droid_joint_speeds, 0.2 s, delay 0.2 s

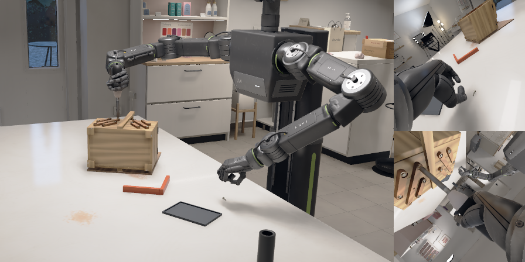R joints 77 69 -86 91 -20 52 2, 559 -229 292, 78 59 -22, -62 76 -18, 0, tips 13 39 102, 17 48 104, 4 28 97, -11 39 103, -24 40 91. L joints 42 86 -92 125 -3 -4 73, 342 235 60, 6 -30 -95, -79 57 -23, 3, tips 14 -28 90, 15 -51 92, 6 -37 63, -8 -34 55, -18 -32 50. Torso joints 732. Base. Camera 1152 1484 622, -47 -84 -26, -88 48 4

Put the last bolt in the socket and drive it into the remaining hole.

[0.00, 0.00, 0.00, 0.00, 0.00, 0.00, 0.00, 1.00, 0.000, 0.000, 0.000, 0.000, 0.000, 0.000, 0.000, 0.000, 0.000, 0.000, 0.000, 0.000, 0.000, 0.000, 0.000, 0.36, -0.17, -0.41, -0.01, 0.16, -0.48, 0.28, 0.97, 0.000, 0.000, 0.000, 0.000, 0.000, 0.000, 0.000, 0.000, 0.000, 0.000, 0.000, 0.000, 0.000, 0.000, 0.000, 0.000, 0.000, 0.000, 0.00]
